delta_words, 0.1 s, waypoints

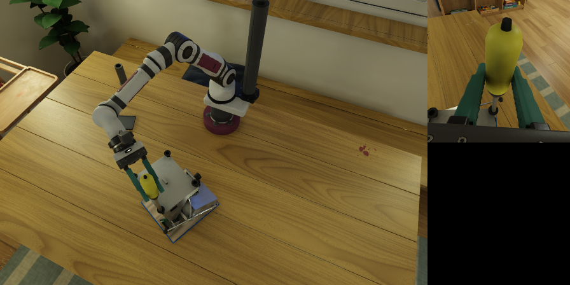R -165 706 312, 52 47 -71, -81 1 -58, 33. Camera 1054, 0 83 56, 100 1 0

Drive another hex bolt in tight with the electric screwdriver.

R up 2 tipaway 0 close 33
